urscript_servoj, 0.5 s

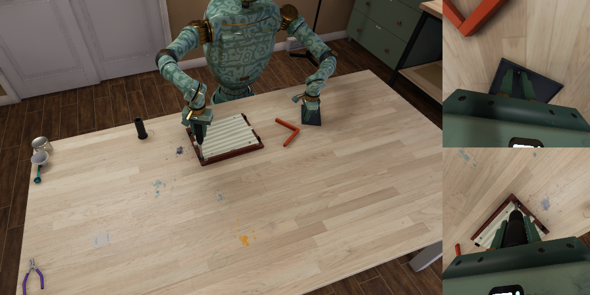R joints 111 45 -91 61 -127 118 6, 629 -394 175, -1 0 -100, -50 -87 0, 33. L joints 71 33 -61 93 106 -124 168, 546 181 16, 0 0 -100, -96 28 0, 16. Torso joints 212. Base. Camera 1466 -570 1030, -64 20 -74, 32 95 -1
servoj([1.9315, 0.7930, -1.5900, 1.0642, -2.2147, 2.0516, 0.1083]) # right
rq_move(179) # right
servoj([1.2315, 0.5685, -1.0645, 1.6318, 1.8429, -2.1685, 2.9388]) # left
rq_move(218) # left
set_torso([0.212])
set_base([0.000, 0.000, 0.0000])

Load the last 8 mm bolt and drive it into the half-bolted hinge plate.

servoj([1.9307, 0.8009, -1.5882, 1.0783, -2.2153, 2.0505, 0.1153]) # right
rq_move(255) # right
servoj([1.2286, 0.5690, -1.0644, 1.6313, 1.8399, -2.1659, 2.9361]) # left
rq_move(255) # left
set_base([0.000, 0.000, -0.0001])
